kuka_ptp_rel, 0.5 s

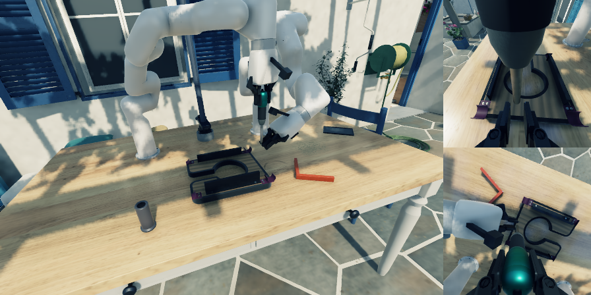R joints 38 30 20 64 -10 88 38, 444 140 314, 1 -1 -100, 32 -95 1, 36. L joints 25 6 -28 140 71 67 -142, 443 166 135, 1 -85 -53, -100 0 0, 20. Camera 1072 -184 487, -86 22 -46, 29 95 -8

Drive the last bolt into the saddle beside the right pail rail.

R: PTP_REL {A1 -3.01, A2 -8.03, A3 0.48, A4 11.59, A5 2.29, A6 -3.81, A7 -0.99}
R: GRIP(0.0)
L: PTP_REL {A1 -1.73, A2 -6.42, A3 -1.90, A4 -0.35, A5 -13.10, A6 -3.47, A7 8.35}
L: GRIP(8.4)
